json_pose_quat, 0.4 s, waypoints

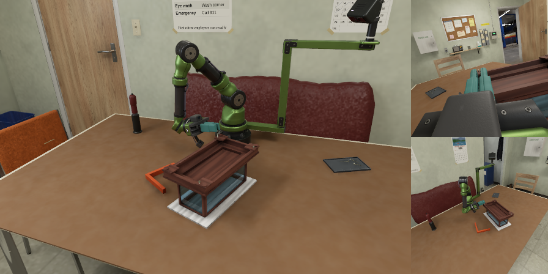R 271 5 187, 40 89 24, 91 -40 -3, 6. Camera 1206 332 625, -84 -33 -43, -35 94 -3
{"arm": {"position": [0.271, 0.005, 0.187], "rotation": [0.437, -0.524, -0.327, -0.654], "gripper": 0.006}}

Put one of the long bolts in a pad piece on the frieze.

{"arm": {"position": [0.271, 0.006, 0.182], "gripper": 0.000}}
